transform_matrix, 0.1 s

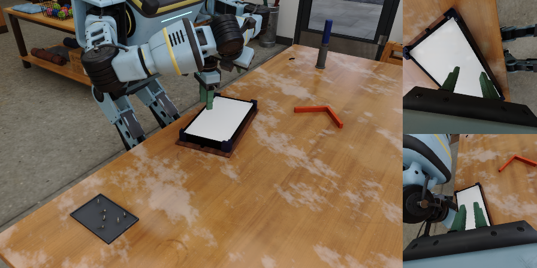R 510 -137 249, -26 68 -69, 97 19 -18, 18. L 400 -131 94, -1 -1 -100, -85 53 0, 47. Base. Camera 1006 -976 645, -50 67 -55, 80 59 0
right matrix: -0.002 0.965 -0.262 0.510 0.711 0.185 0.678 -0.137 0.703 -0.185 -0.686 0.249; gripper: 0.018
left matrix: -0.535 -0.845 -0.005 0.400 -0.845 0.535 -0.006 -0.131 0.008 0.001 -1.000 0.094; gripper: 0.047
base: 0.000 0.000 0.000

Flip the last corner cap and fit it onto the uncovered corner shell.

right matrix: -0.002 0.965 -0.261 0.510 0.710 0.185 0.679 -0.138 0.704 -0.184 -0.686 0.249
left matrix: -0.535 -0.845 -0.005 0.400 -0.845 0.535 -0.005 -0.133 0.007 0.002 -1.000 0.094
base: 0.001 0.023 -0.002
